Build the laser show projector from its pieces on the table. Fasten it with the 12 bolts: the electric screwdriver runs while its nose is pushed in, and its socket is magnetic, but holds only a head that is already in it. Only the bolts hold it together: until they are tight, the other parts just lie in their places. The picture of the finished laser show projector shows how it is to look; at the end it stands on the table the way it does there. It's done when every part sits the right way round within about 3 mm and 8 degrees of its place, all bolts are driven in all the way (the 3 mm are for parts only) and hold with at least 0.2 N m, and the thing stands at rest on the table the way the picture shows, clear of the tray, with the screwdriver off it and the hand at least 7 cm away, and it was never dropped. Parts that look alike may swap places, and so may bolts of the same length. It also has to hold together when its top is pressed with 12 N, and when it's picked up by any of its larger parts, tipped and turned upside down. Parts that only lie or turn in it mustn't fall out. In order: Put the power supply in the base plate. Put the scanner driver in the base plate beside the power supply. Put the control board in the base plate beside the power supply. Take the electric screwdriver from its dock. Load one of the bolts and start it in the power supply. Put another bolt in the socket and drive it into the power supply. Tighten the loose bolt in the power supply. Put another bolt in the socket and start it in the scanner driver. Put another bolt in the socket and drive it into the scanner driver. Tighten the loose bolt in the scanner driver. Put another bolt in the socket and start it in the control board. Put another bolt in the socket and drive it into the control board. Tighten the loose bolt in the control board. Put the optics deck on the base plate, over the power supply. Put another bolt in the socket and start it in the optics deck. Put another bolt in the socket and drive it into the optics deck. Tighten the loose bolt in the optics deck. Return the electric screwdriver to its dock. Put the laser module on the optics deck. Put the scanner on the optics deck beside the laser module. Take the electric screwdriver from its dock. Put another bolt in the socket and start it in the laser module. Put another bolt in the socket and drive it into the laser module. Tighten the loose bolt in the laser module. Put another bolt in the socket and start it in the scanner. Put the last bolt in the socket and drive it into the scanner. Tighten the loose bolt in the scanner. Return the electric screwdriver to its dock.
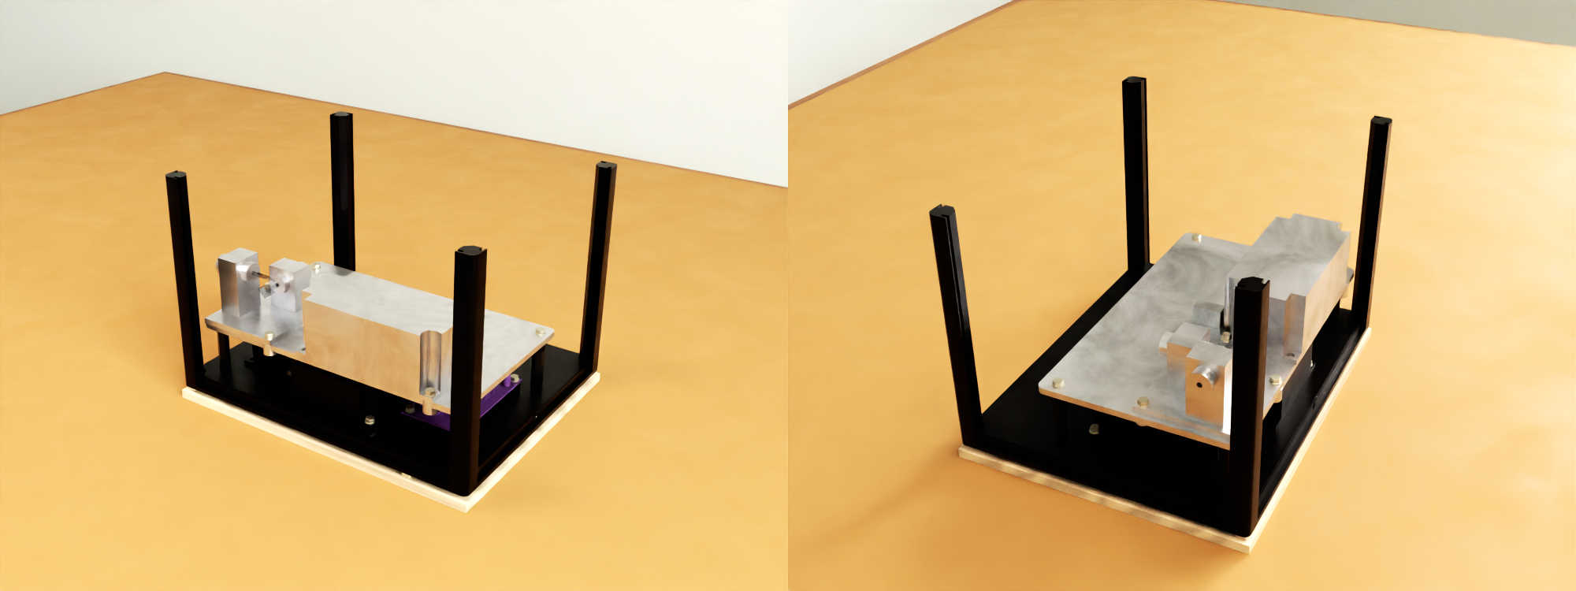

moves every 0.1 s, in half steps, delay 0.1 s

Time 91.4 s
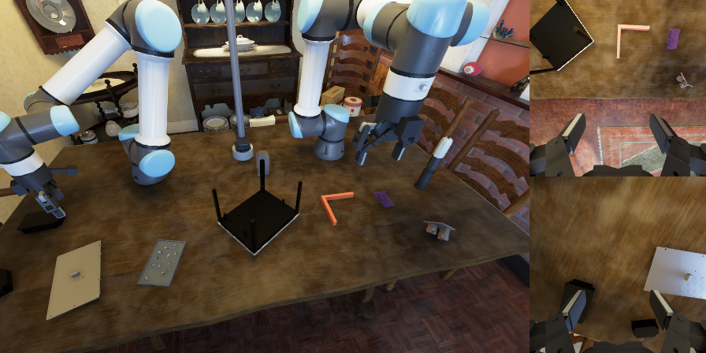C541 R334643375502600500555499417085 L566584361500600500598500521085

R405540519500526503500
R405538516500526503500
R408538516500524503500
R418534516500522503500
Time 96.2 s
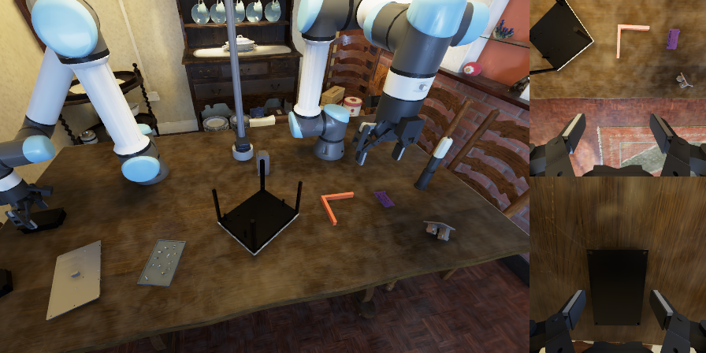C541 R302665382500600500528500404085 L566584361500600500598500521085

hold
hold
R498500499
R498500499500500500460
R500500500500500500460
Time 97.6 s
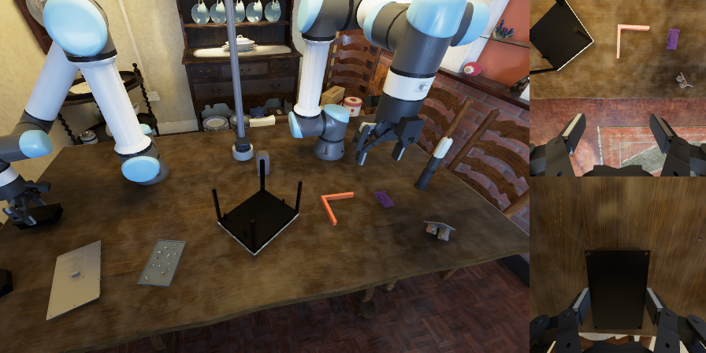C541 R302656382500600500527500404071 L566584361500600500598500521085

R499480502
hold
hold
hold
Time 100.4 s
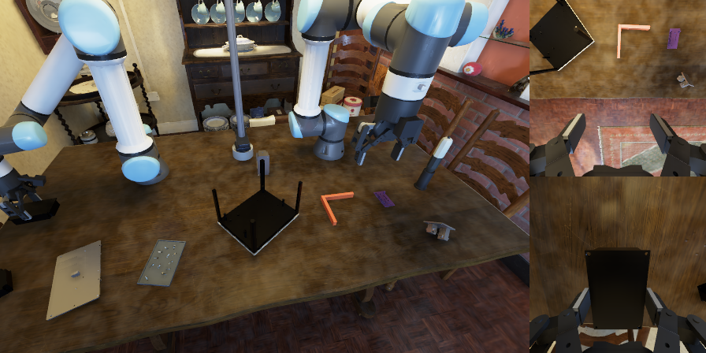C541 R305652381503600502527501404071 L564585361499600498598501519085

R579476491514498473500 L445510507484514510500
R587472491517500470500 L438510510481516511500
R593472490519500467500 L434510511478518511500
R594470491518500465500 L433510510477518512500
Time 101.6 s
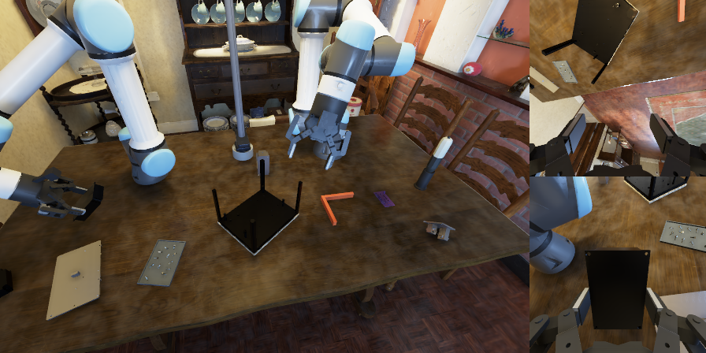C541 R363636376562570536535516408071 L523591367468588464594524476085

R597470491519500464500 L432510512477518512500
R593470493519502464500 L434510511479518514500
R596470492519502464500 L433510510479518514500
R594470491519500464500 L432512512480520512500
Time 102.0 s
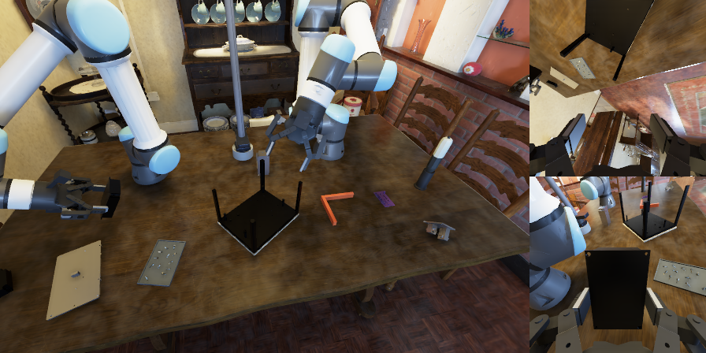C541 R383630374576547545540520411072 L508593370456578456587526459085

R596468490519500464500 L430512513480520512500
R594468488520502465500 L433510510479518514500
R595468487520502465500 L433510510479518514500
R594468488520502465500 L432510512479520514500
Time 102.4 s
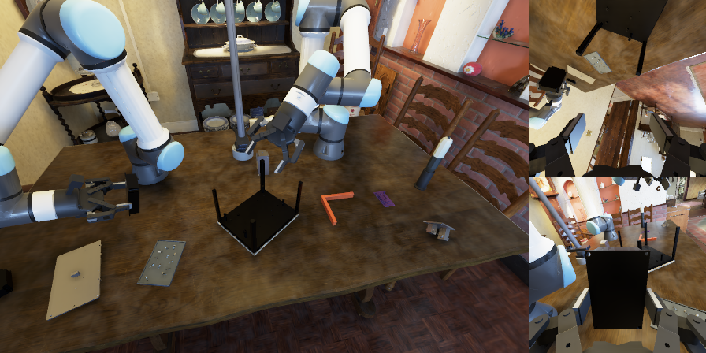C541 R404624372584521550546521414072 L493595372443567451579526444085

R590470490520500465500 L433510513479520514500
R591470489519500464500 L433512510479518514500
R591470489520502465500 L433512510480518512500
R593470490520502465500 L431512509480520512500
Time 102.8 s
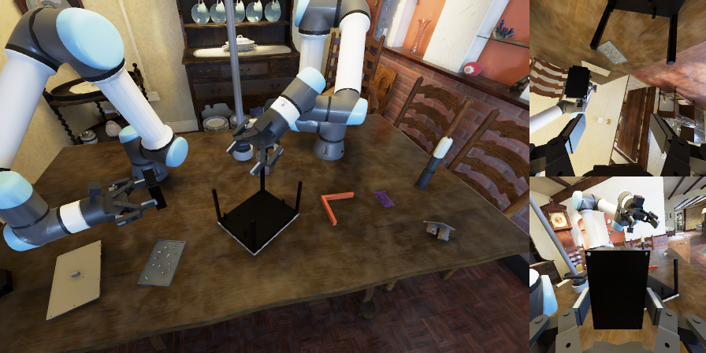C541 R424617369585493551552520417072 L479598375432554451568522430085

R591470489520502465500 L437510505483518512500
R585472486519502467500 L443514498487512510500
R576476489518502471500 L449518490491508508500
R555482493515500478500 L457520483
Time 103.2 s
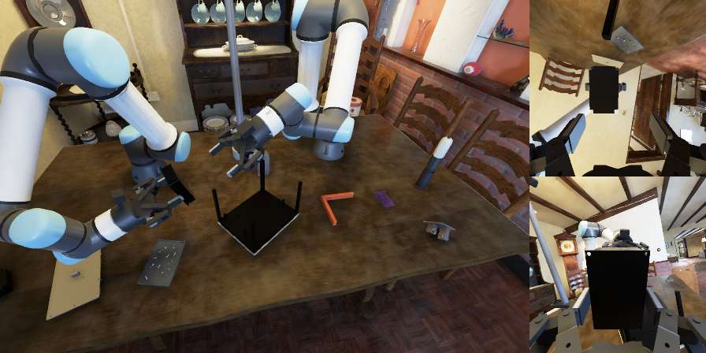C541 R443611367581467549556519419072 L466600376424544453559518421085

R537488496510500485500 L462518480497502503500
R515494497 L474514484
L485510490
hold
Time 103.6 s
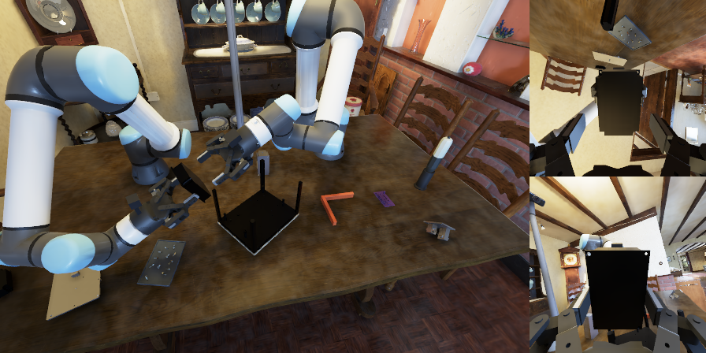C541 R449609366578458547558518420072 L459604372422542453557518420085

L498500499
hold
R502496501
R502496501501500498500
hold
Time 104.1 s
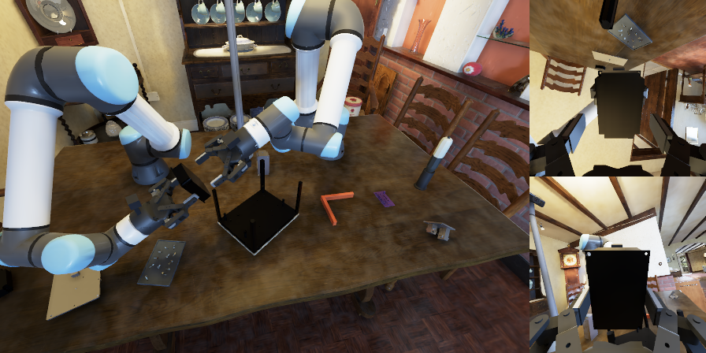C541 R449609366578458547558518420072 L458604372422542453557518420085

hold
hold
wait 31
L498498496
L493492492498498499500
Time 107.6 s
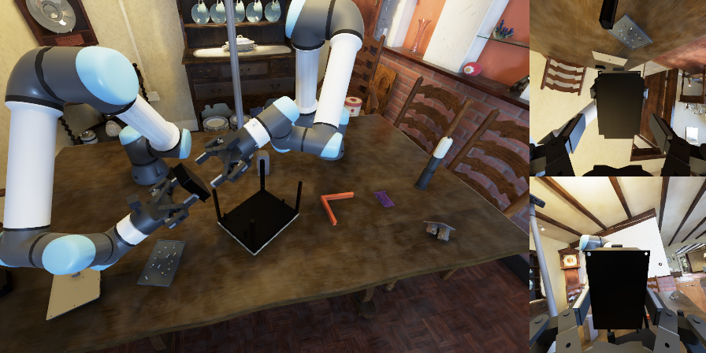C541 R449609366578458546558518420072 L458604372422542453557518420085

L487482487494494498500
L478470480490488497500
L471462472487486497500
L465454467484484497500
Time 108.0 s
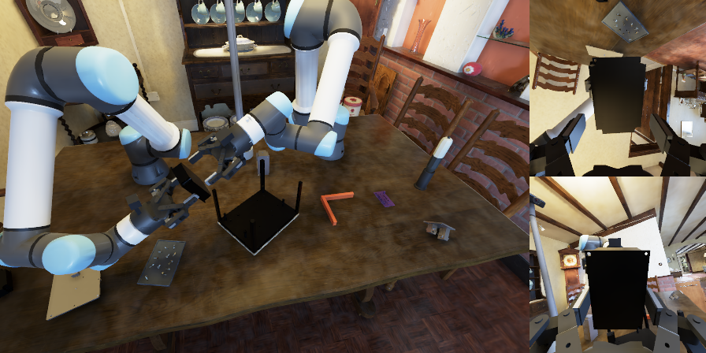C541 R449609366578458546558518420072 L454598367426540446563512423085

L464450466484484497500
L462450467484482497500
L464452466483482496500
L464452466481482498500
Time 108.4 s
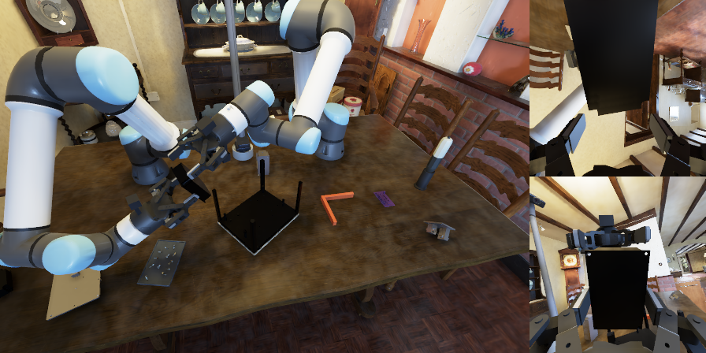C541 R449609366578458547558518420072 L446588360435535433572501431085

L465452467483482499500
L465454470484482497500
L470460473487486497500
L477472481488490498500
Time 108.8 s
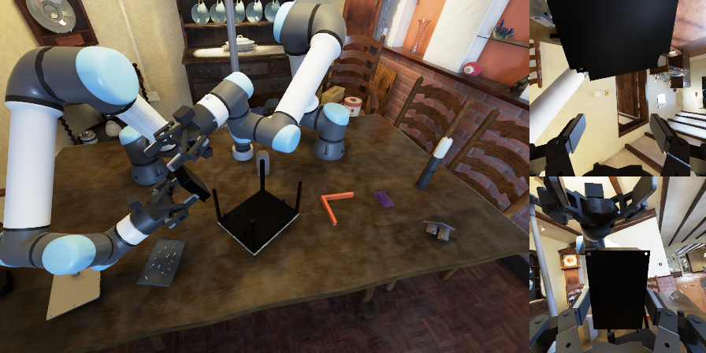C541 R449609366578458547558518420072 L438578353443529423579493439085

L488484490493494499500
L495494496
hold
hold
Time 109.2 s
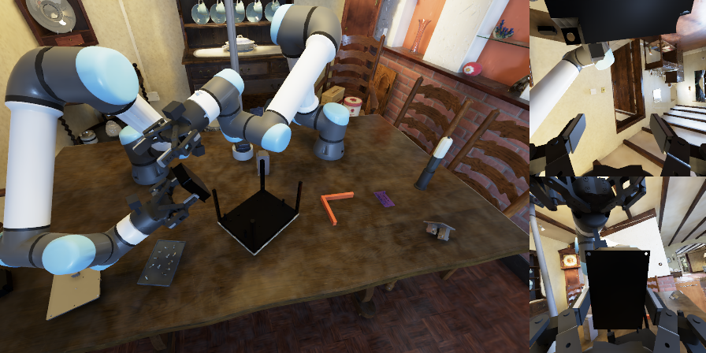C541 R449609366578458546558518420072 L437576351446526420581491442085

hold
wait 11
L508508506502502501500
L516518515506506502500
L527532524512512502500
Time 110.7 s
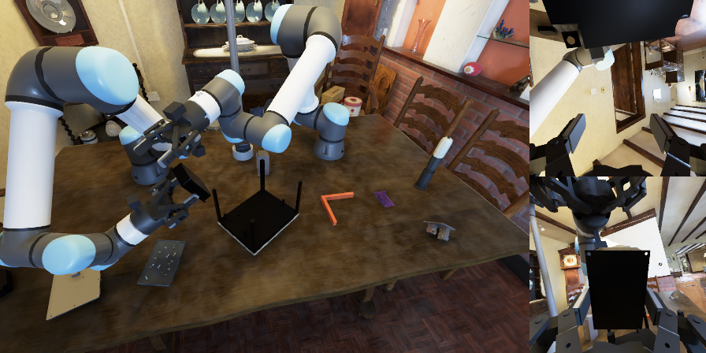C541 R449609366578458546558518420072 L438578352445527421580492441085

L533544532516516503500
L539554534517518504500
L538552533517518504500
L538552533519518502500
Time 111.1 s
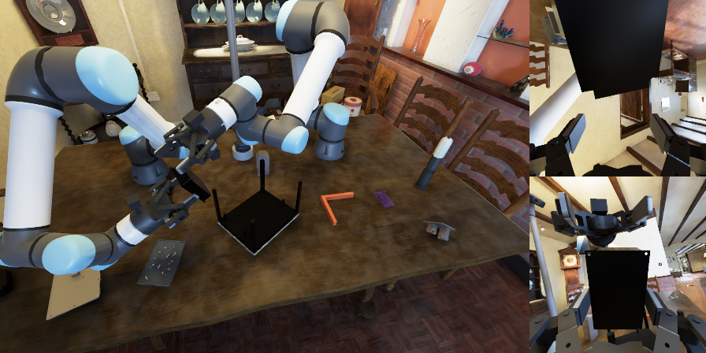C541 R449609366578458546558518420072 L445587359436533431573501432085

L538550533519518502500
L539552534517520504500
L538552536517520504500
L527546527516516503500
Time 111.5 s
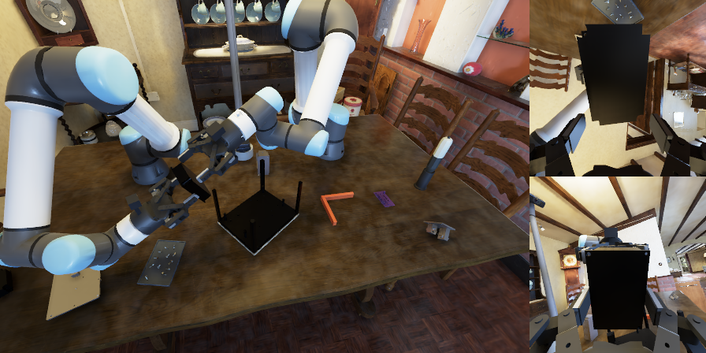C541 R449609366578458546558518420072 L454598367426539445563512424085

L512538514512512502500
L494532501507508501500
L480520489
L480512489
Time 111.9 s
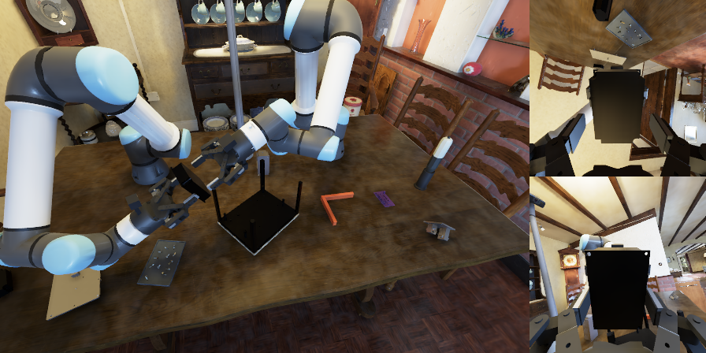C541 R449609366578458546558518420072 L455606369422541453558518420085

L487506494
L493502497
L498500499
hold
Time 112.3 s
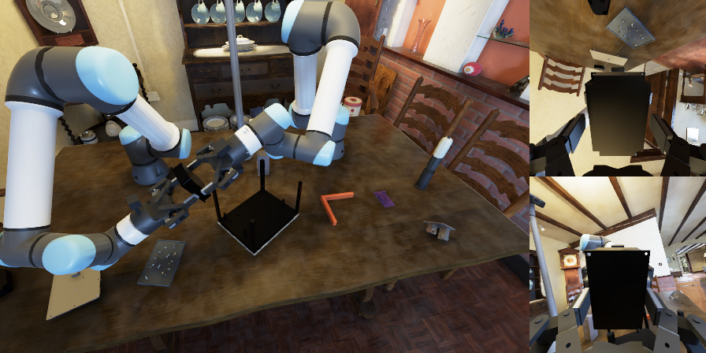C541 R449609366578458546558518420072 L452607368422542453557518420085

L500500500500500500460
L500500500500500500460
L500500500500500500460
R500500500 L500500500500500500490
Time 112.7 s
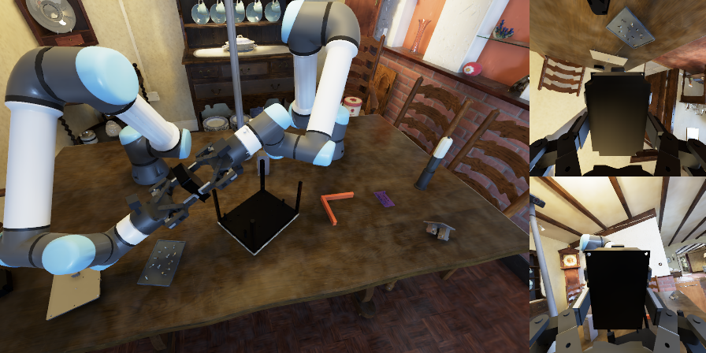C541 R449609366578457547558518420071 L453607368422542453558518420071

L500500500500500500490
L500500500500500500490
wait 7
L500498500
hold
R502498501500500500514
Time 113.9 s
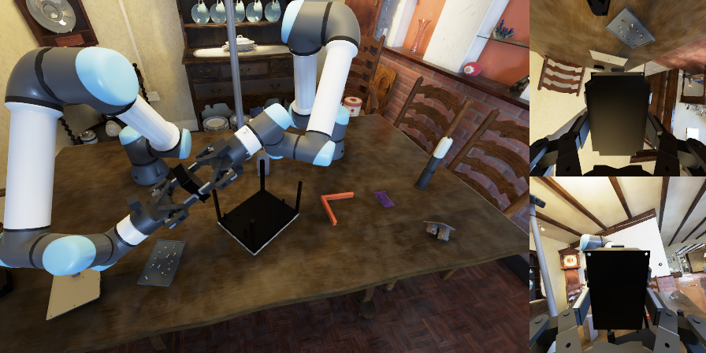C541 R449609366578457546558518420072 L453607368422542453558518420071

hold
hold
hold
R498502499
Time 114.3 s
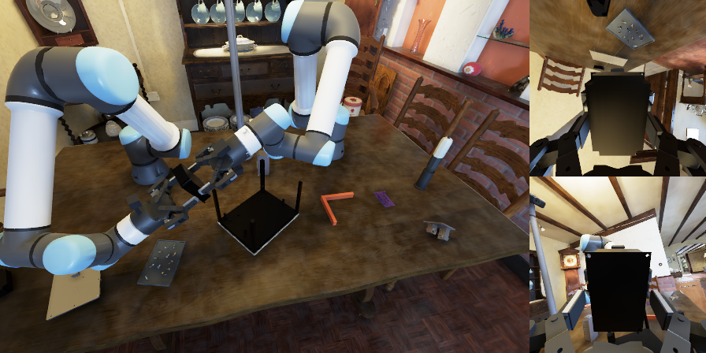C541 R449609366578457546558518420085 L453607368422542453558518420071

R493504497
R483508492
R474514487
R469518481
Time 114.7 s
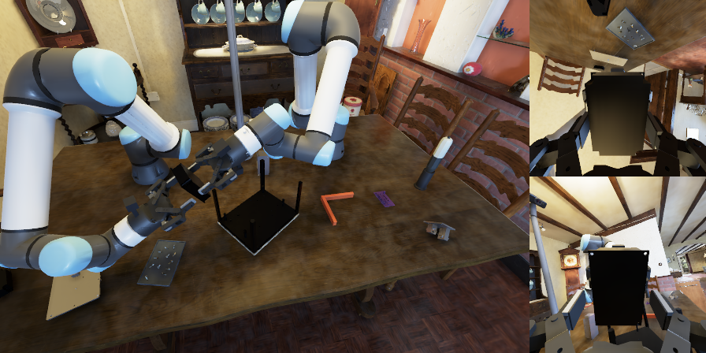C541 R446611364578457546558518420085 L453607368422542453558518420071

R474514484 L500492500
R480508489 L498486499
R489504494 L500482500
L502480501
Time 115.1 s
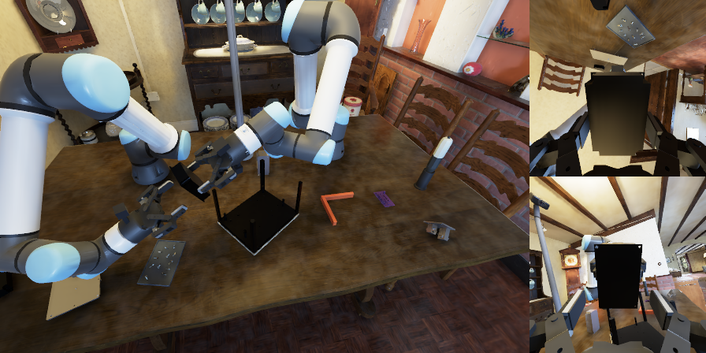C541 R442613361578457546558518420085 L452605367422542453558518420071

L502484501
hold
hold
hold
hold
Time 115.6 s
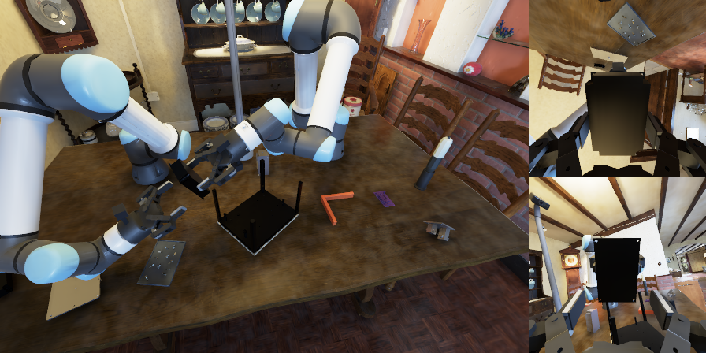C541 R442613361578457546558518420085 L452604368422542453558518420071

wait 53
R497502497 L504500501502498501500
R491508492 L507504503504494501500
R474514487497500503500 L515508507510488498500
R457520481495500506500 L521514512514482496500
R444522478490498512500 L527518514518478497500
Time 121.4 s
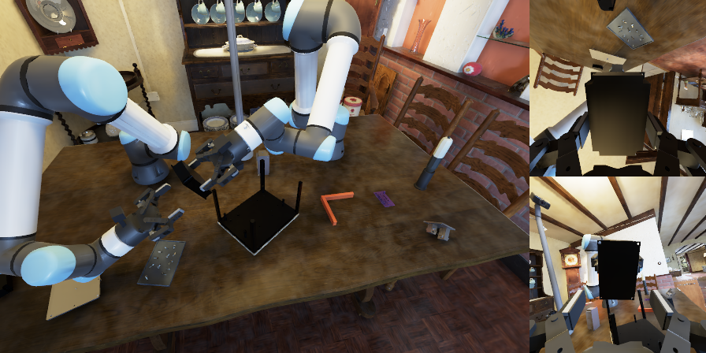C541 R438615359578459547557518420085 L455605369426545451563521425071

R432526479482496519500 L530522517522474495500
R427524480478496524500 L529520518522472495500
R425526481476496527500 L531520519522474495500
R423528481473494527500 L532522521524472496500
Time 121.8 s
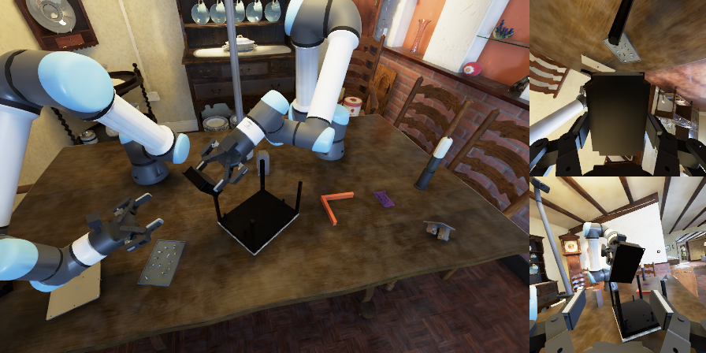C541 R423621355582476553557516419085 L461611372437556446576530443071

R423526481472494529500 L533522519524472496500
R424526480473494530500 L531524519523474493500
R423526481475494528500 L531520519522474495500
R421526483475494528500 L531520519522472495500
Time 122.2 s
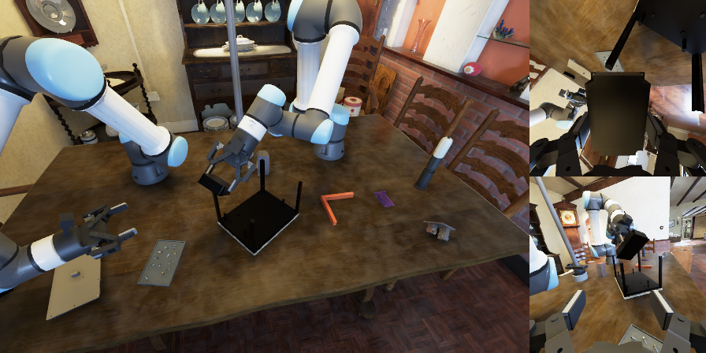C541 R406627351582504558557512419085 L468616376451568446587535465071

R420526482473494530500 L532520521522472495500
R421524480473494530500 L532522521523474493500
R424526480473494527500 L531522519522474495500
R422526479473494527500 L531522519524472496500
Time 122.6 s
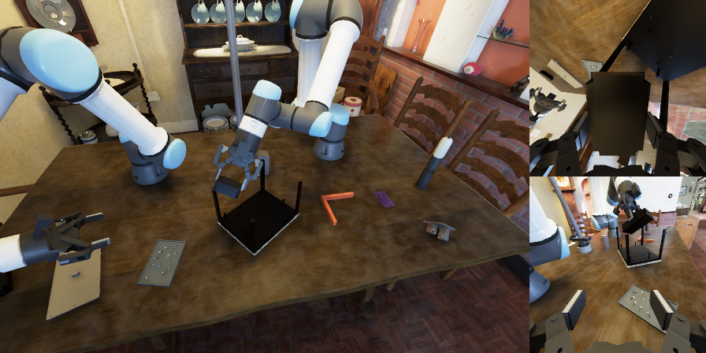C541 R388633346576531557558509419085 L475621380464579450593535490071

R421526477473494530500 L528524520524472496500
R421524477473494530500 L525524517522474495500
R422524479473494530500 L522528515522474495500
R421526480475494528500 L518532512522474495500
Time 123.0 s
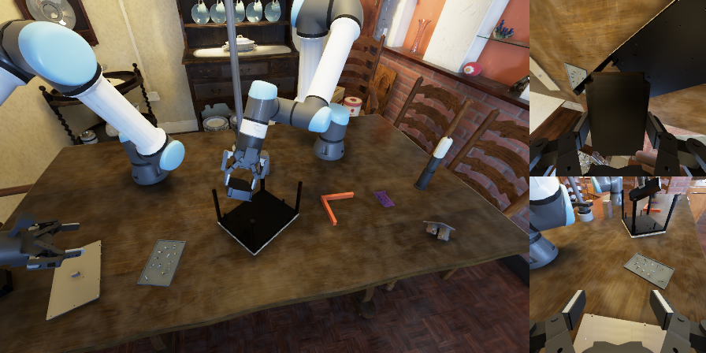C541 R371639342565556551559505419085 L481628384477588458593532516071

R421524480475494528500 L517536511522474495500
R423524481475494528500 L517536511522474495500
R424524480473494530500 L515534510524474496500
R422526479473494530500 L515534510524474496500
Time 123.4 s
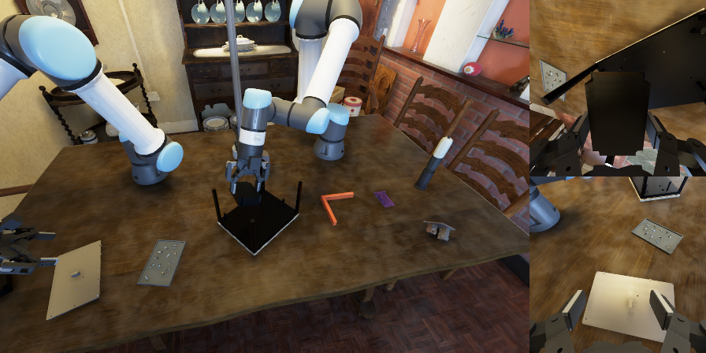C541 R354644337550576541561503421085 L484636387488595470589524539071

R419526479473494530500 L514536511522472495500
R418524478473494530500 L514536511523472493500
R418524478473494530500 L514534511522474495500
R421526477473494530500 L514536508521476496500
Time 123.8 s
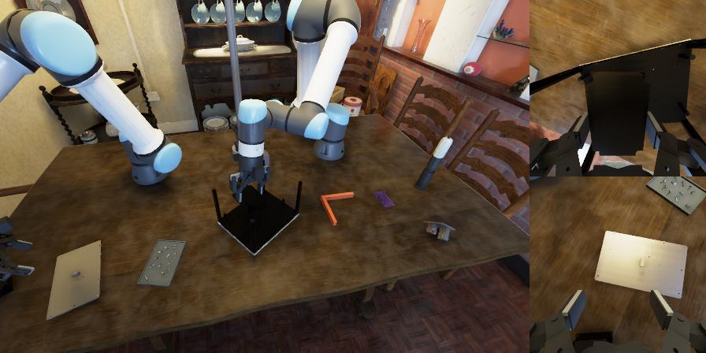C541 R336650332531591527564501423085 L488645389496599486579512560071

R422526479473494530500 L511538509520478498500
R422526479473494530500 L509540508515482497500
R427522480475494528500 L505538504510490498500
R437520483478494524500 L503532503
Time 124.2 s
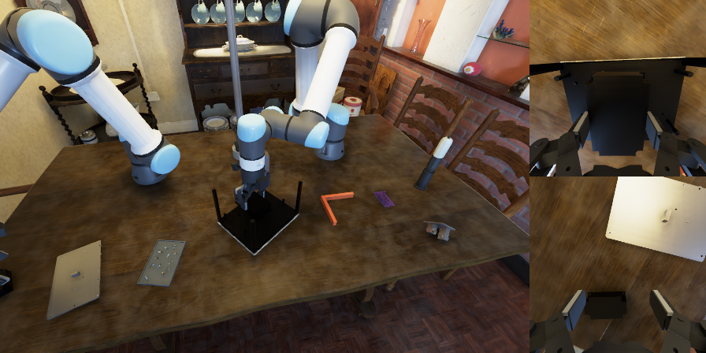C541 R319655328511599510566500425085 L490654391499600499570501572071

R457514486485496516500 L502520501501498498500
R475508493491498511500 L502508501500498500500
R491504498 L500500500
hold
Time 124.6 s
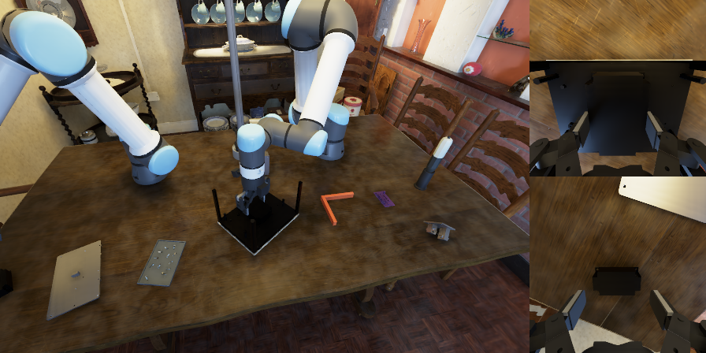C541 R310658325501600501568500427085 L490658391500600500568500573071

R501502498499500502500
hold
R502500501
hold
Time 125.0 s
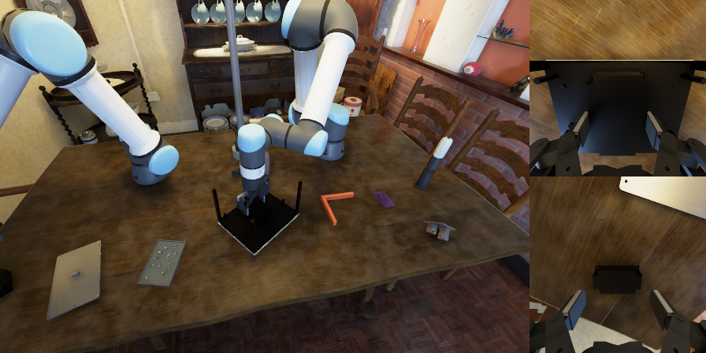C541 R310658325500600500568500427085 L490658391500600500568500573071

hold
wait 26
L500498500
L500500500
L502502501
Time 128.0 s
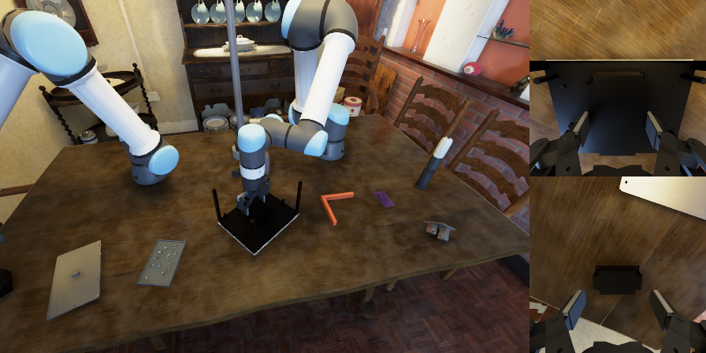C541 R310658325500600500568500427085 L490659391500600500568500573071

L504502501
L504504501
L502504501
L500504503500500497500
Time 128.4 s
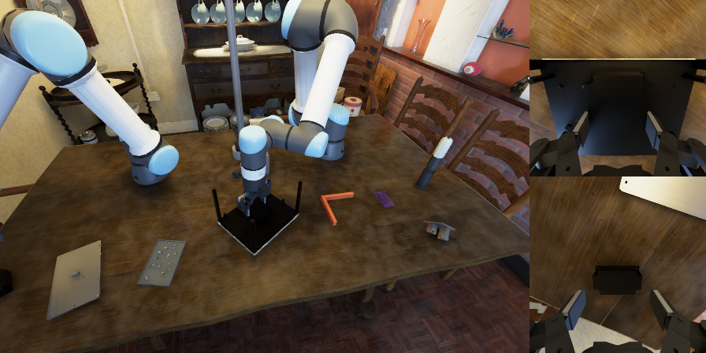C541 R310658325500600500568500427085 L491660391500600500568500573071

L500502500
L500502500500500500500
L500502500
L500504500
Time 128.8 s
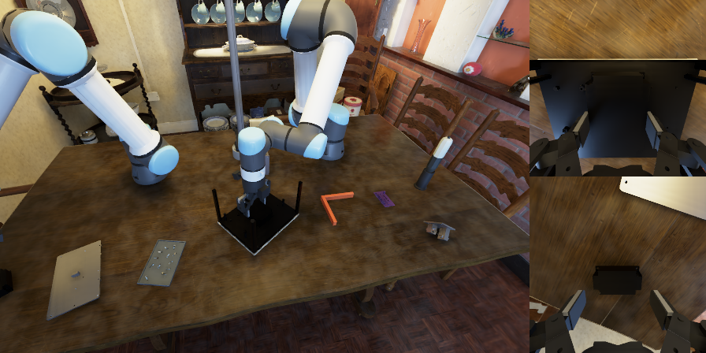C541 R310658325500600500568500427085 L491661391500600500568500573071

hold
L500504500500498500500
L500504500500494500500
L500504500500490500500
hold
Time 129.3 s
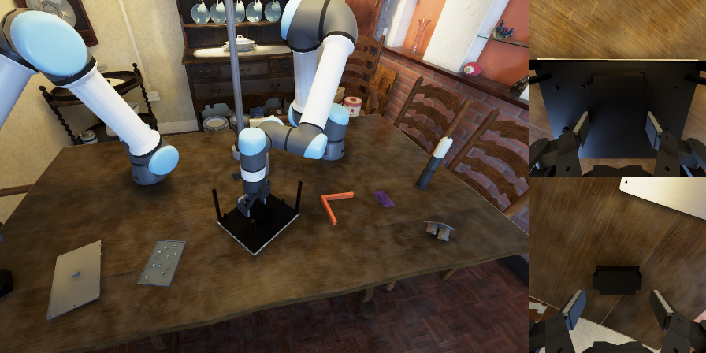C541 R310658325500600500568500427085 L491661391500600500568500574071

L500504500500496500500
L500504500500504500500
L500504500500512500500
hold
hold
